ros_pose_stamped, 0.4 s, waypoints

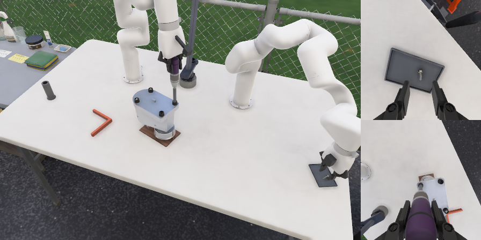R 395 71 394, 10 15 -98, 87 -50 1, 37. L 434 758 59, 0 -1 -100, 73 69 -1, 40. Camera 1255 409 1010, -66 -24 -71, -34 94 0
right_pose: {position: {x: 0.3954, y: 0.0708, z: 0.3937}, orientation: {x: -0.862, y: -0.499, z: -0.080, w: 0.041}}
right_gripper: {position: 0.0367}
left_pose: {position: {x: 0.4343, y: 0.7583, z: 0.0585}, orientation: {x: -0.395, y: -0.919, z: 0.003, w: 0.000}}
left_gripper: {position: 0.0400}

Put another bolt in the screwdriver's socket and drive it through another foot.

right_pose: {position: {x: 0.3954, y: 0.0708, z: 0.3875}, orientation: {x: -0.862, y: -0.499, z: -0.079, w: 0.047}}
right_gripper: {position: 0.0000}
left_pose: {position: {x: 0.4346, y: 0.7574, z: 0.0585}, orientation: {x: -0.395, y: -0.919, z: 0.003, w: 0.000}}
